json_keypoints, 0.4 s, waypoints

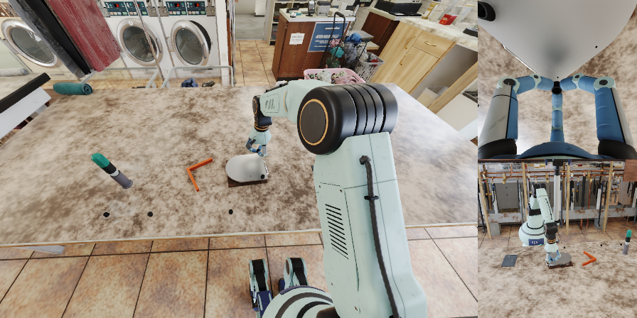R 552 95 62, -1 1 -100, 93 38 0, 13, tips 0 -15 132, 12 6 132, -12 7 132. Base. Camera 57 207 639, 62 -3 -78, -4 -100 0
{"arm": {"points": [552.3, 94.5, 181.9, 536.5, 89.0, 62.0, 566.7, 101.2, 61.9], "thumb": [0.0, -15.2, 132.2], "index": [12.1, 6.0, 132.2], "middle": [-12.4, 6.8, 131.9]}, "base": [0.0, 0.0, 0.000]}

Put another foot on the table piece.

{"arm": {"points": [553.4, 95.8, 166.0, 543.5, 92.6, 46.0, 562.0, 100.1, 46.0], "thumb": [0.0, -12.6, 130.7], "index": [8.4, 4.1, 130.2], "middle": [-9.2, 5.0, 129.9]}}
